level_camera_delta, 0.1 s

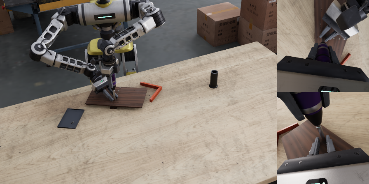R -208 1104 1475, 61 50 -61, -71 0 -71, 22. L -203 1006 1467, 0 100 0, 34 0 94, 33. Base. Camera 1139, -4 59 81, 100 7 0

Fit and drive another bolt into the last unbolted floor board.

R500502500500500500500 L501505500500500500482 B500500500
